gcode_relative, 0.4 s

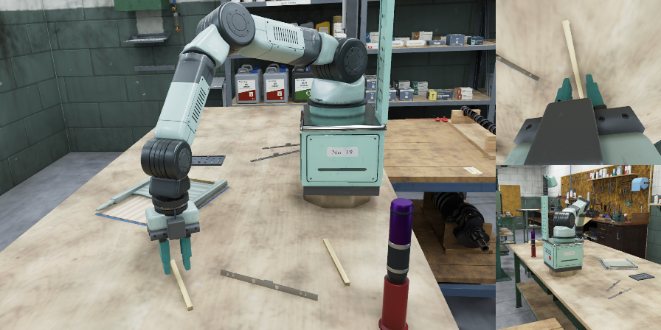R 343 455 804, 2 1 -100, 89 46 2, 29. Camera 81 1213 1284, 13 -93 -33, -99 -12 -5

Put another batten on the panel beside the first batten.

G91 G1 X1.9 Y1.6 Z-5.4 A3.2 B-7.6 C-0.7 S24.5
